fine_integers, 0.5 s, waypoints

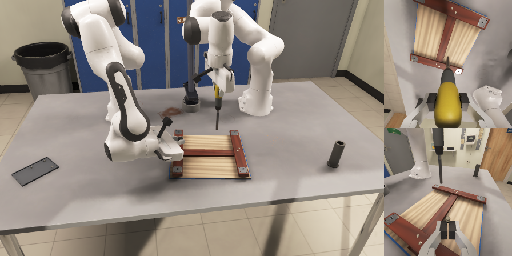R 482 -121 898, -33 93 -14, 94 33 0, 2. L 397 40 1063, -1 3 -100, -98 -17 0, 34. Camera 1417 -241 1576, -82 14 -55, 16 99 2
48178,-12124,89816,-10419,-14726,-9051,169,39739,3959,106282,-23915,20058,475,3401

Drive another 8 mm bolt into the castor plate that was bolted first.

48182,-12114,89823,-10404,-14729,-9051,19,47464,-10534,111577,-23916,20053,466,29
